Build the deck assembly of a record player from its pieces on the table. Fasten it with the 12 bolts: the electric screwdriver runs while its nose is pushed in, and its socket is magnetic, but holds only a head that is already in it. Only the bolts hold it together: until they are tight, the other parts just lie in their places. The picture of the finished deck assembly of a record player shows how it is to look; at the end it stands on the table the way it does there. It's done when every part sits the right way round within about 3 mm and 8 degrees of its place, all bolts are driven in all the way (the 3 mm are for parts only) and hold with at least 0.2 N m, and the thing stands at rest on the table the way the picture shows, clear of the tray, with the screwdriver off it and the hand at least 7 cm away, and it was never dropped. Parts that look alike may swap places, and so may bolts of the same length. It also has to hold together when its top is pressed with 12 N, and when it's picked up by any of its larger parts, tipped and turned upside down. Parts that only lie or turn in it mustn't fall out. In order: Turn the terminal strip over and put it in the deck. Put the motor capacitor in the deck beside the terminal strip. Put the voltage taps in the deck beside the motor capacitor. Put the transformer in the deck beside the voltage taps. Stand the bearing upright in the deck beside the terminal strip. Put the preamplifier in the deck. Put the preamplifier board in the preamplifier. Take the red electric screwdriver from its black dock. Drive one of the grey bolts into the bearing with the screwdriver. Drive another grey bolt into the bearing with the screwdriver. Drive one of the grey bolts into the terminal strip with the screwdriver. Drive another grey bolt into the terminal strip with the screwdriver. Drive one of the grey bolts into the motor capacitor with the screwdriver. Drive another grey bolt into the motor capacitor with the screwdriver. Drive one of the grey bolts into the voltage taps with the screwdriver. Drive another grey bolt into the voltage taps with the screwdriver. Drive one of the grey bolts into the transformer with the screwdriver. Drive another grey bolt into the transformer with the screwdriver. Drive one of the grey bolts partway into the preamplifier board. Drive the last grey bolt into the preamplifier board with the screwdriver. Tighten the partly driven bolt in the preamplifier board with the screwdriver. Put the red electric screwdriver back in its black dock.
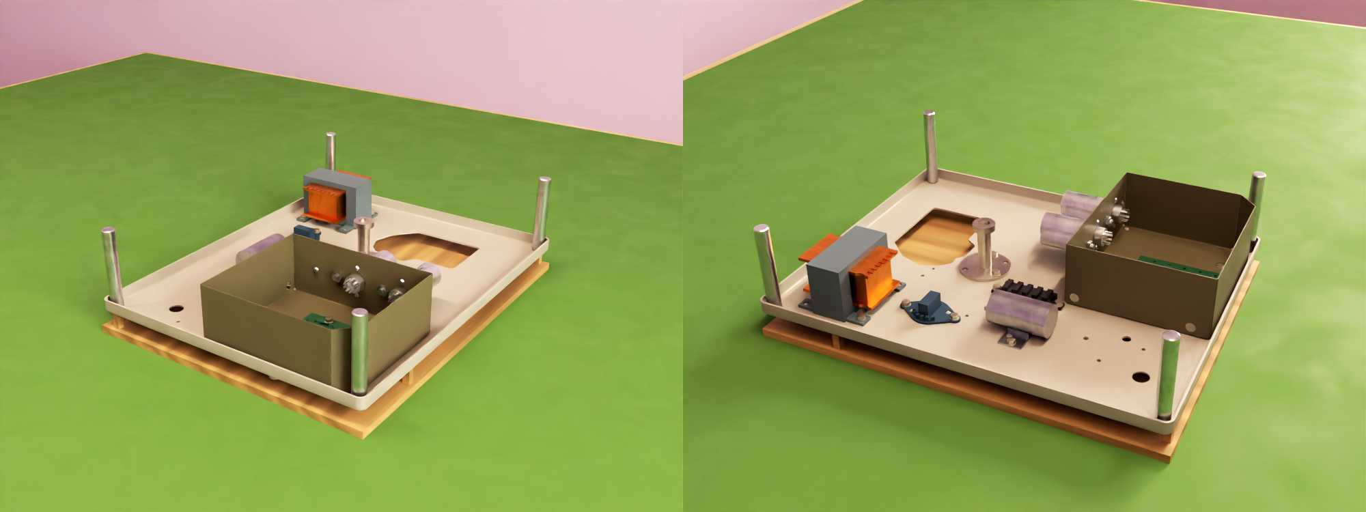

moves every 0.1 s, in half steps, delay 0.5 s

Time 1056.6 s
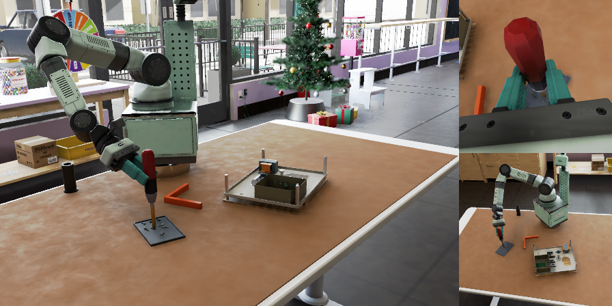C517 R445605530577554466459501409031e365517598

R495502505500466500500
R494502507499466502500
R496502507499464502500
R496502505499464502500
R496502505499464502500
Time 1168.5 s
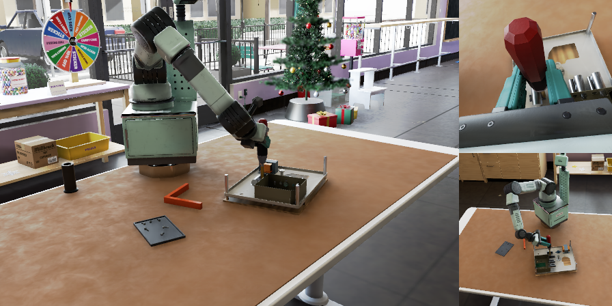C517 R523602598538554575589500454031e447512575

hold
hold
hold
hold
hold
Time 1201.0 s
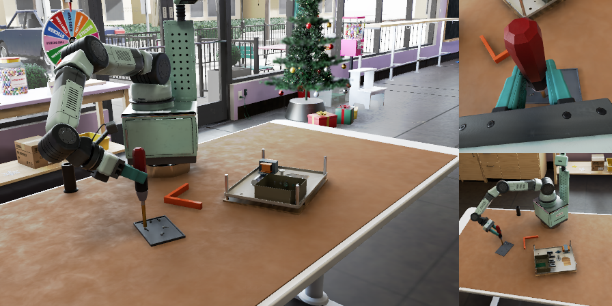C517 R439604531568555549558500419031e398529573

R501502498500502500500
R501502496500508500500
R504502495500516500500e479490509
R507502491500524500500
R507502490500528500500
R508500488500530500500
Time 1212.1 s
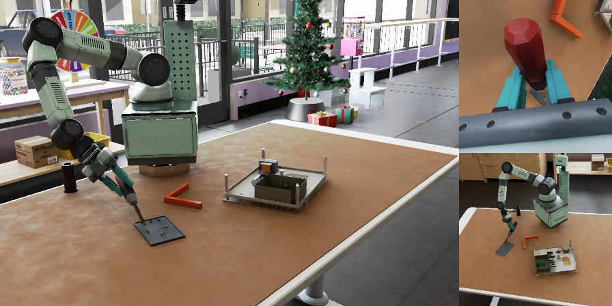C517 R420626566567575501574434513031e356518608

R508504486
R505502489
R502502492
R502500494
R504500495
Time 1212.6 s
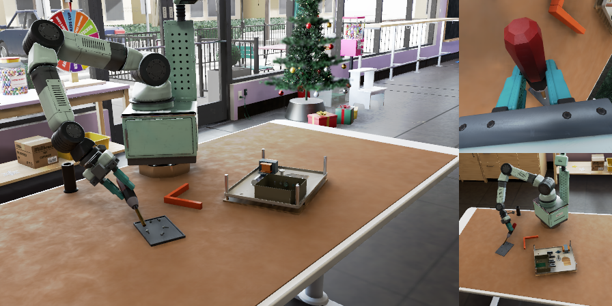C517 R422628562567575501574434513031e358520605

R504498495
R504500493
R505500491
R508500488
R509498484
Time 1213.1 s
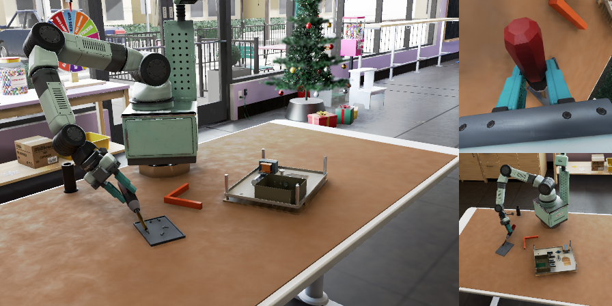C517 R424629559567575501574434513031e359521602

R512498480
R515498477
R513498475
R514498473
R514498473
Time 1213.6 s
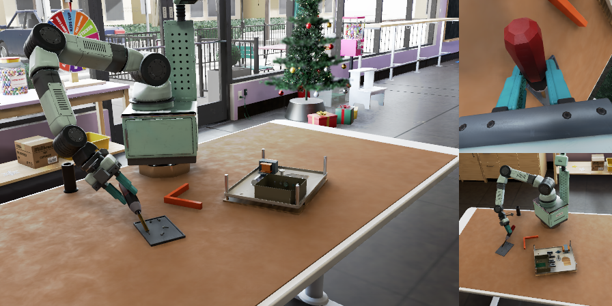C517 R425629557567575501574434513031e360522601

R515498475
R512498478
R509498484
R506496487
R505494491
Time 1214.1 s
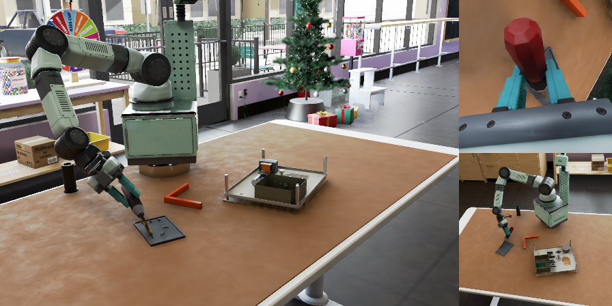C517 R428629551567575501574434513031e363523596

R504494493
R504498495
hold
R501502498
hold
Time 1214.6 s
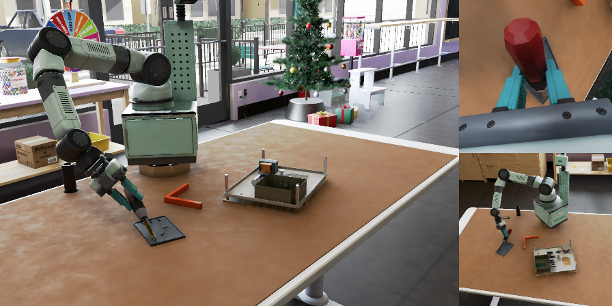C517 R431629546567575501574434513031e366525593

R501502498
R501502498
hold
R501500498
hold
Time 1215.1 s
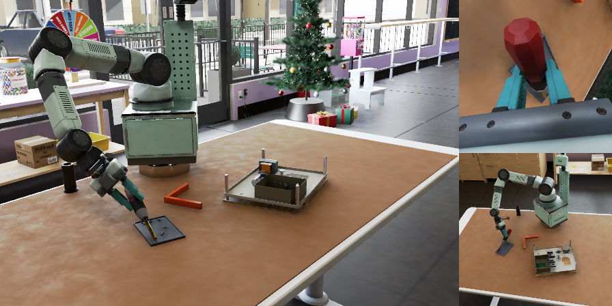C517 R432629545567575501574434513031e367525592

R501498498
R501496498
R501496498
R501496498
R499496502
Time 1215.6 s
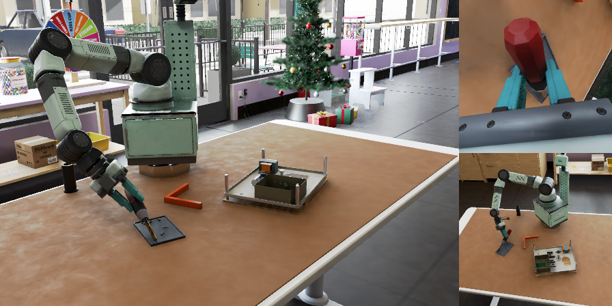C517 R432629544567574501574434514031e367525592

R497496503
R493494510
R491492516
R488490520
R487488523
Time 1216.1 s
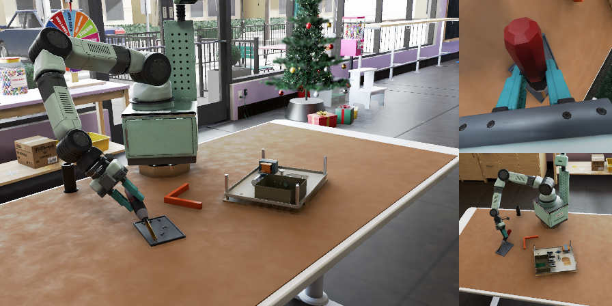C517 R432629544567575501574434513031e367525592

R487488523
R488490520
R493494510
hold
hold
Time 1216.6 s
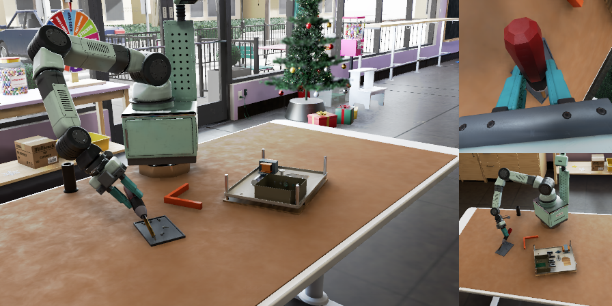C517 R430627547567575501574434513031e366523594

R500498500
hold
hold
hold
hold
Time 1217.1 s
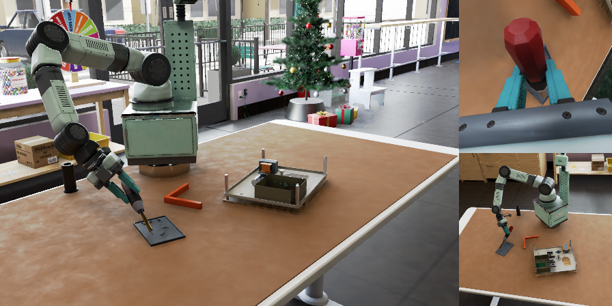C517 R428626551567575501574434513031e364521598

hold
hold
hold
hold
hold
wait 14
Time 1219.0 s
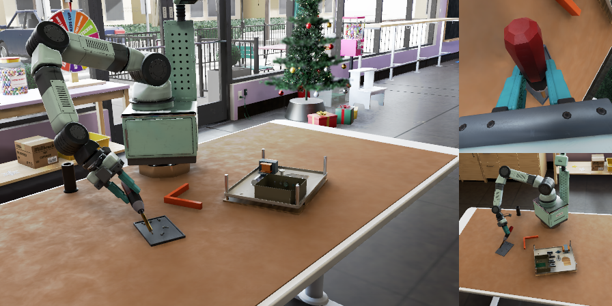C517 R428626551567575501574434513031e364521597

hold
hold
hold
hold
hold
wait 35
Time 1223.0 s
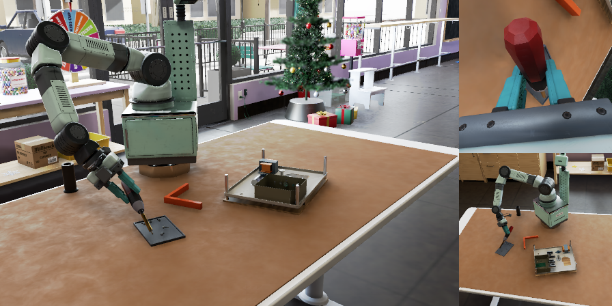C517 R428626551567575501574434513031e364521597

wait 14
R502490501502502501500
R507470504506502502500
R518450509512502503500
R533432522518502503500
R551424535522502504500e545428502
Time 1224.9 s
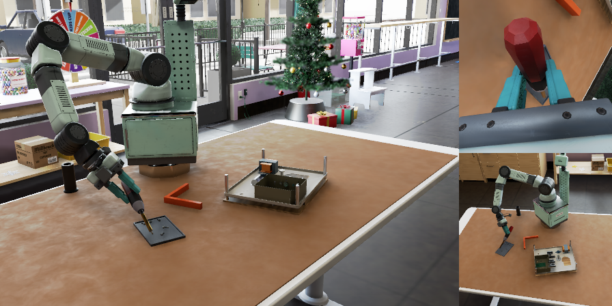C517 R428626551567575501574434513031e364521597

R562424546525502507500
R569430550525502507500
R572436553525502507500
R572444553524502504500
R578446557525504507500
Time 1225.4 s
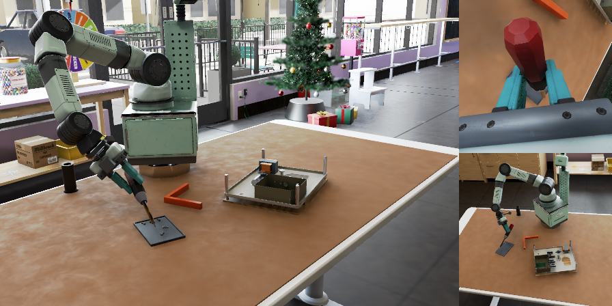C517 R432617553565576506575435507031e369511597

R576450556525504507500
R578454555523502506500
R582456556523502506500
R584460556523502508500
R584464556523504508500e557480497
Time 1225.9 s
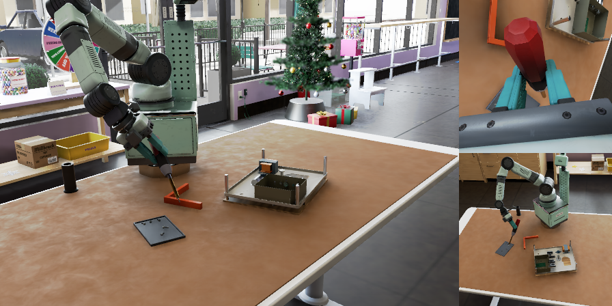C517 R450600566560577521580440491031e384493598

R582468556523504508500
R583470558525502509500
R582474556522502510500
R582480556522502510500
R584484556524504511500
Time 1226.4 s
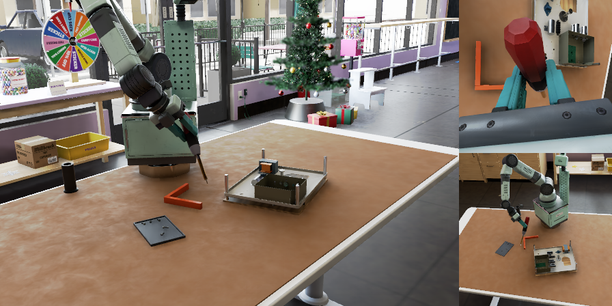C517 R471588581555575536583450477031e401483598

R581488553524504511500
R581494553524502511500
R583500554524502511500
R580508555524502511500
R577516552524502511500
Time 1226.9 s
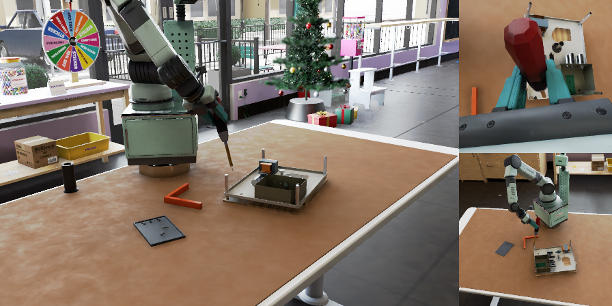C517 R493582595550571550587464466031e417480597

R572530549523502513500
R559542541522502512500e562562463
R540552534520502512500
R521552522514502508500
R506544516
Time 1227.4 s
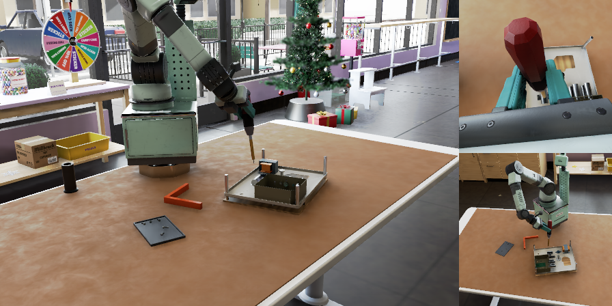C517 R514581610544564563589482457031e434486591

R499532512
R498514506
hold
hold
hold
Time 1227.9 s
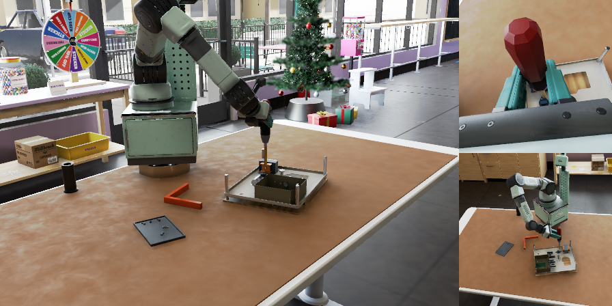C517 R528592620538555574589499454031e449500582

hold
hold
hold
hold
hold
hold
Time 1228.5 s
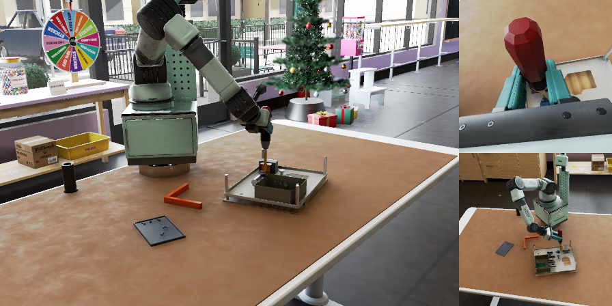C517 R528597621538555574589500454031e451504581

hold
hold
hold
hold
hold
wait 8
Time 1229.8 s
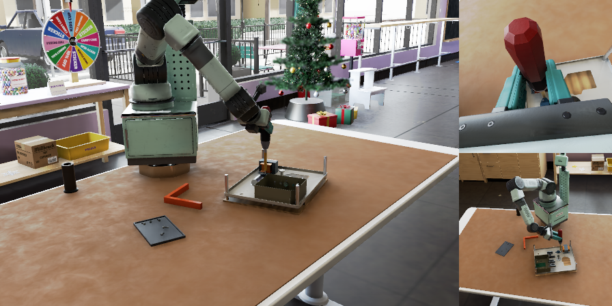C517 R527597621538555574589500454031e451504581

hold
hold
hold
hold
hold
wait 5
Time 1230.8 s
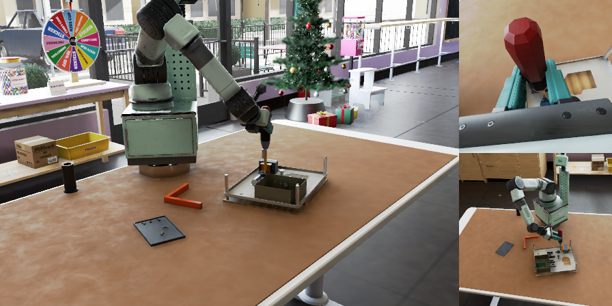C517 R527597621538555574589500454031e451504581

hold
hold
hold
hold
hold
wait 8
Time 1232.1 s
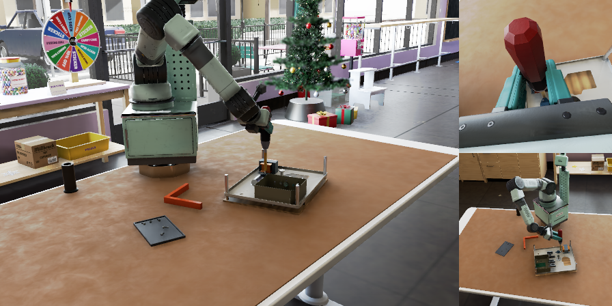C517 R527597621538555574589500454031e451504581

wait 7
R499500502
R499502502
R501504502
hold
R500502500
R498504499
R498508499
R500510500
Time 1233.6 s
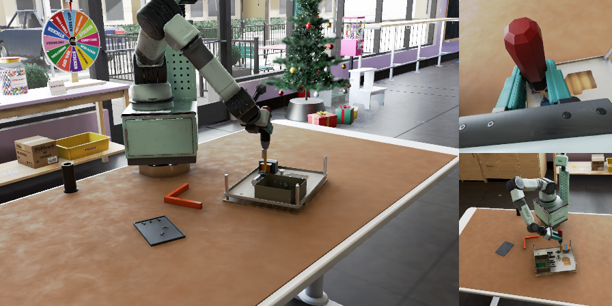C517 R527597622538555574589500454031e451504581

R500508500
hold
hold
hold
hold
